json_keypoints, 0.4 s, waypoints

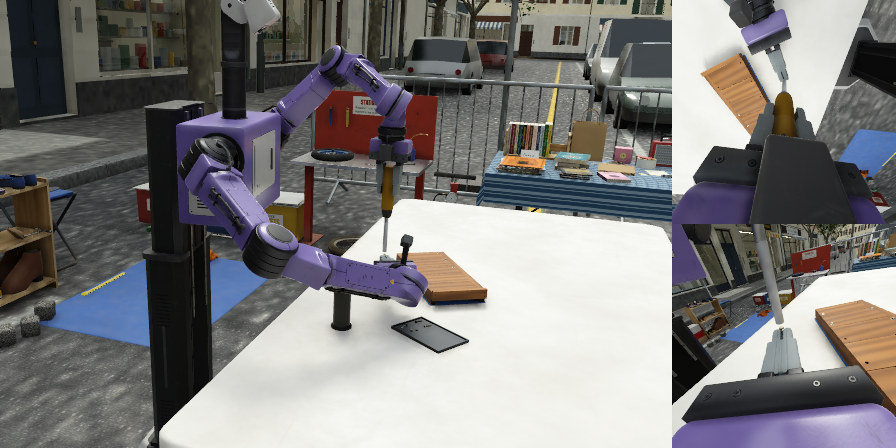R 461 -48 850, -34 94 -7, 94 34 -1, 2. L 459 -40 1036, -1 0 -100, -98 19 1, 29. Base. Camera 610 -1597 1392, -17 95 -28, 98 19 3
{"right": {"points": [502.5, -160.4, 858.2, 451.0, -51.8, 850.0, 471.5, -44.3, 849.8]}, "left": {"points": [459.3, -40.0, 1156.3, 434.4, -35.0, 1036.4, 483.0, -44.4, 1036.1]}, "base": [0.0, 0.0, 0.000]}

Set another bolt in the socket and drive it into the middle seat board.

{"right": {"points": [502.2, -160.4, 858.4, 451.7, -51.4, 850.1, 470.4, -44.6, 850.0]}, "left": {"points": [458.4, -39.2, 1146.4, 448.1, -37.1, 1026.4, 467.7, -40.8, 1026.3]}}
